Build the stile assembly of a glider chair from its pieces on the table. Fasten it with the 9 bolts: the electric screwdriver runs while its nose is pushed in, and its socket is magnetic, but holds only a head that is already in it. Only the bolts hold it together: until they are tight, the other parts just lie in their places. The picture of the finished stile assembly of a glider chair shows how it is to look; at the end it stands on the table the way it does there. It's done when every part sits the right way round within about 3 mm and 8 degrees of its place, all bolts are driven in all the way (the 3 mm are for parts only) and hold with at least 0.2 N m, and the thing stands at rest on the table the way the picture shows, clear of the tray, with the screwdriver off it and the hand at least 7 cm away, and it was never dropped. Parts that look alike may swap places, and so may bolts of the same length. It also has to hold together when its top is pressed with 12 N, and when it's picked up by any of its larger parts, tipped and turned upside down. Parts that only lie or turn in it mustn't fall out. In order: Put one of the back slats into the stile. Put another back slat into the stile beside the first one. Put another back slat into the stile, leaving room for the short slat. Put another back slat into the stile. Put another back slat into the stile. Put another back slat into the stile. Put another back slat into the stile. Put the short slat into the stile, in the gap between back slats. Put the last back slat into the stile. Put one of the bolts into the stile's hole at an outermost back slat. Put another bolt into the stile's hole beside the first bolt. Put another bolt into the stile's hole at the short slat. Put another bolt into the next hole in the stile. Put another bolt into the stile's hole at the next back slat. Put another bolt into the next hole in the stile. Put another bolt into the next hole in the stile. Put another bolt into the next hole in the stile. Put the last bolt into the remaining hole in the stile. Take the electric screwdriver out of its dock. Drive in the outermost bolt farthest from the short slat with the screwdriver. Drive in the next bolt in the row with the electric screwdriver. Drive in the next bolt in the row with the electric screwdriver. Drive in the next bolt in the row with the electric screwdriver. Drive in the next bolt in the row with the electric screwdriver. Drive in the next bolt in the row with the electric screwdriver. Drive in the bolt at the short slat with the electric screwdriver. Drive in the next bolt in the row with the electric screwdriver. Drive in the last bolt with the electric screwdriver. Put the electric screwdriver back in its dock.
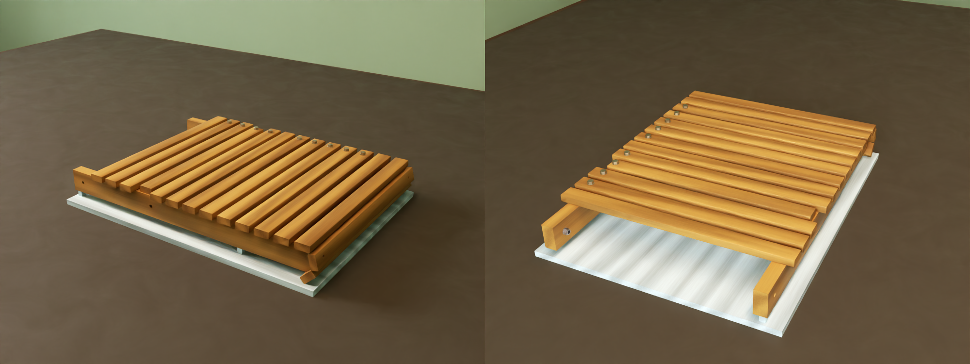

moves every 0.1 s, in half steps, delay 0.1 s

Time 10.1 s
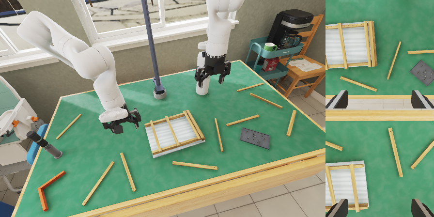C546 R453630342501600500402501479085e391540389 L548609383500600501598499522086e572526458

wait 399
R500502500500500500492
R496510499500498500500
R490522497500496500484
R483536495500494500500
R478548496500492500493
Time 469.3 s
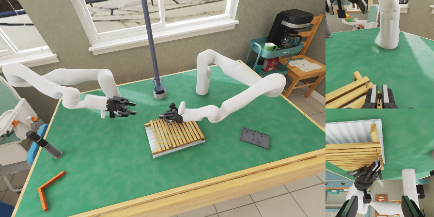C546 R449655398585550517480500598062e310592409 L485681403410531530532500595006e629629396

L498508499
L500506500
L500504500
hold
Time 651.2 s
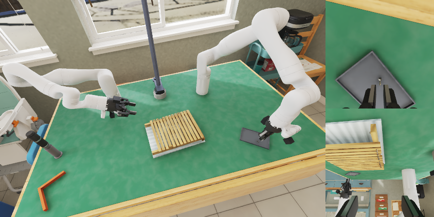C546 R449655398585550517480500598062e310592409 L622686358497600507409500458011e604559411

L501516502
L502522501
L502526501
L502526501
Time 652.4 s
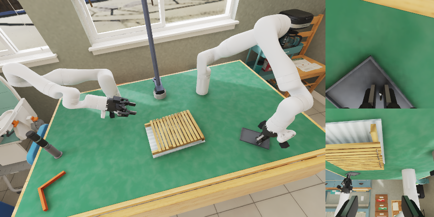C546 R449655398585550517480500598062e310592409 L622696359497600507409500458011e606564408

hold
hold
hold
hold
hold
hold
hold
hold
hold
L500504500500500500495
L500504500500500500495
L500504500500500500495
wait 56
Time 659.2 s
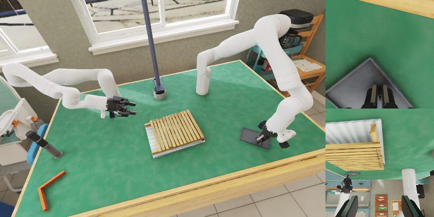C546 R449655398585550517480500598062e310592409 L622696359497600507409500458006e606564408

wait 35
L500502500
L500498500
L498490499
L493478502501504502500
L486468506501510504500
L475468516501518511500
L460468522500526515500
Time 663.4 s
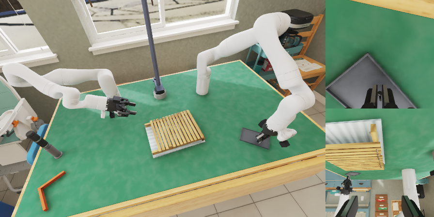C546 R449655398585550517480500598062e310592409 L620692359495600507408499461006e606562409

L442472529500536523500
L425476537500544529500
L420482546497550532500
L415484549494552536500e546502536
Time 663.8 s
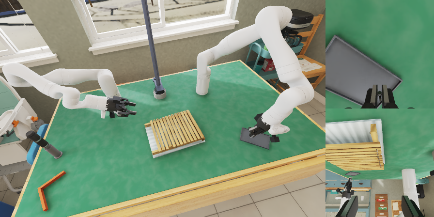C546 R449655398585550517480500598062e310592409 L609686365483598510402485485006e610559416

L415488551492554537500
L411488549491554539500
L407488548487554540500
L407488548484552543500
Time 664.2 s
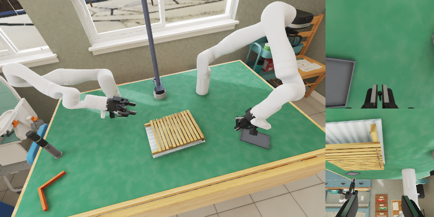C546 R449655398585550517480500598062e310592409 L591683376464592515411461524006e618559422

L405488550479550544500
L406488552477550545500
L405486550475548545500
L403488547472546546500
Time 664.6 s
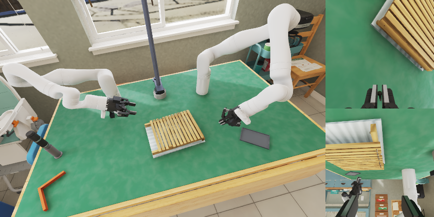C546 R449655398585550517480500598062e310592409 L572681386444581520442445560006e629565427

L403486547468542547500
L409484549466540546500
L411484549463538548500e567592513
L409486551462536547500
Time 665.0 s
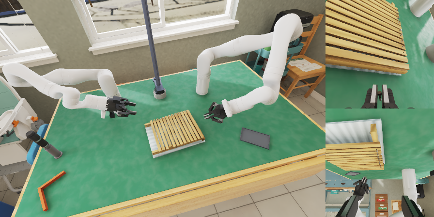C546 R449655398585550517480500598062e310592409 L552678396428565525484449585006e640577429

L410488551462530547500
L412490548460526545500
L426496541466522540500
L438500534470518533500
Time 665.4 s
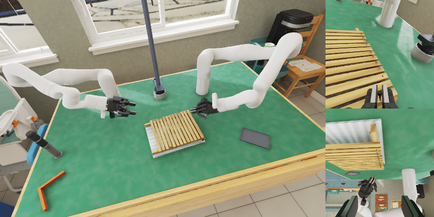C546 R449655398585550517480500598062e310592409 L533675406416546528518476595006e652599429

L453508526478512525500
L465514519485506516500
L478520510493504510500
L488522507
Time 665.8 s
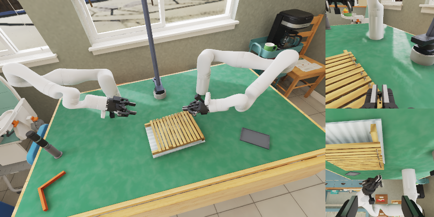C546 R449655398585550517480500598062e310592409 L522677412411534529531498595006e655618427

L495520503500500500500
L498514501
L499508502
hold
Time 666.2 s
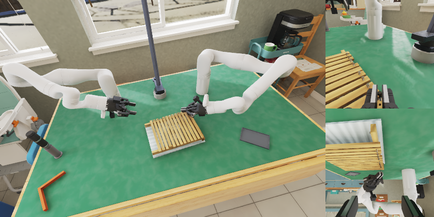C546 R449655398585550517480500598062e310592409 L521681413410533530531499595006e654623426

hold
hold
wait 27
L498502499
L498506499
